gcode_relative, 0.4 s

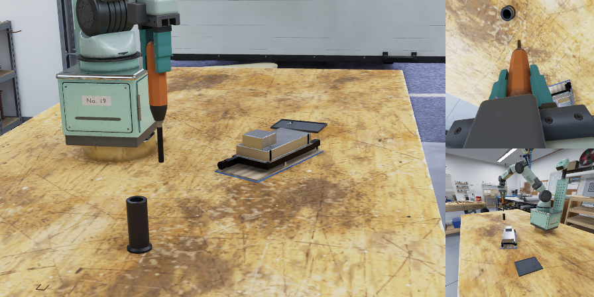R 270 -509 339, 0 0 -100, -75 66 0, 32. Camera 637 -1728 570, -19 94 -30, 98 19 -2

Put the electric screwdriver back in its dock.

G91 G1 X-26.4 Y-58.4 Z-14.2 A-0.4 B0.1 C9.1 S0.4
